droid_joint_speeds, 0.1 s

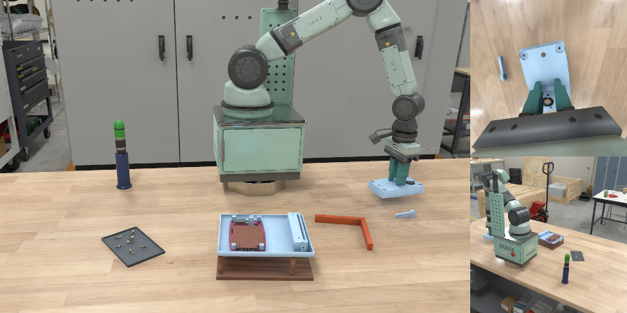R joints -80 52 -13 108 28 23 -55, 153 401 68, -1 1 -100, -98 -18 1, 25. Camera 1257 -218 573, -93 11 -35, 11 99 1

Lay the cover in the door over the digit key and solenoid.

[0.44, -0.46, 0.13, 0.46, -0.27, -0.04, -0.56, 1.00]
